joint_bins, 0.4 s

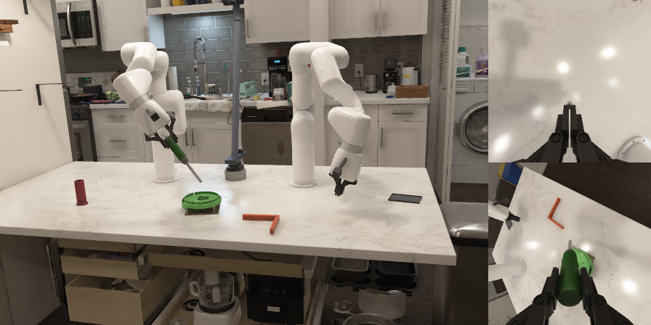R joints 15 1 1 113 41 61 -36, 526 -76 291, 1 60 -80, 55 -67 -50, 30. L joints 84 -1 -120 142 16 47 -64, 372 509 81, 0 -27 -96, -27 -93 26, 2. Camera 2055 645 603, -93 -27 -24, -27 96 -5

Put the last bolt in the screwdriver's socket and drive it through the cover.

128 128 128 128 128 128 128 59 180 122 115 124 148 129 101 0
